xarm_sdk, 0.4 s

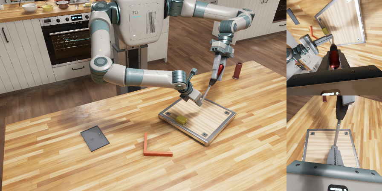R 619 85 118, -11 63 -77, 98 17 0, 1. L 614 175 247, 44 -45 -77, 0 86 -50, 32. Camera 1320 -554 820, -74 34 -58, 42 91 0
right.set_servo_cartesian([619.5, 85.1, 118.0, 179.8, -39.5, 100.0])
right.set_gripper_position(9)
left.set_servo_cartesian([614.1, 174.5, 247.1, -147.0, 22.5, -166.0])
left.set_gripper_position(212)

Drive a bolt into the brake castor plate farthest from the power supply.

right.set_servo_cartesian([619.4, 85.6, 119.0, 179.8, -39.7, 100.0])
right.set_gripper_position(3)
left.set_servo_cartesian([612.1, 169.4, 250.6, -151.3, 39.9, -198.8])
left.set_gripper_position(148)
